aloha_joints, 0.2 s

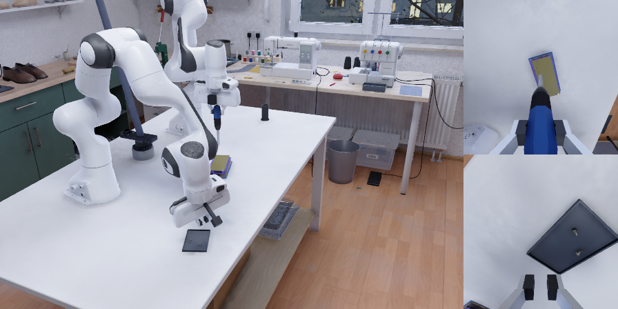R joints -13 24 2 131 19 31 -177, 564 -448 823, -4 19 -98, -51 -85 -14, 14. L joints 40 -12 5 146 2 46 -47, 370 51 1010, 0 -1 -100, 100 0 0, 28. Camera 1158 -1452 1587, -40 82 -42, 90 42 -2
[0.691, -0.218, 0.091, 2.545, 0.035, 0.805, -0.815, 0.35, -0.228, 0.423, 0.029, 2.278, 0.326, 0.535, -3.096, 0.18]

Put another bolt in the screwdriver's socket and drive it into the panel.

[0.697, -0.165, 0.107, 2.412, 0.033, 0.881, -0.788, 0.00, -0.232, 0.400, 0.060, 2.284, 0.467, 0.587, -2.908, 0.18]
